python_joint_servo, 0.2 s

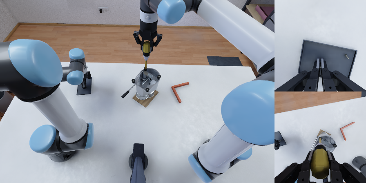R joints 29 10 78 87 89 39, 481 -26 360, -2 0 -100, -16 -99 1, 34. L joints -9 9 134 142 99 101, 463 388 30, -5 15 -99, 94 34 0, 2. Camera -91 2 850, 53 2 -85, 3 -100 0
right.servo_j([0.512, 0.167, 1.356, 1.514, 1.557, 0.676])
right.gripper.move(0.034)
left.servo_j([-0.162, 0.153, 2.345, 2.470, 1.727, 1.759])
left.gripper.move(0.002)

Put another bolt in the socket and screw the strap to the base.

right.servo_j([0.513, 0.167, 1.326, 1.484, 1.558, 0.678])
right.gripper.move(0.024)
left.gripper.move(0.000)
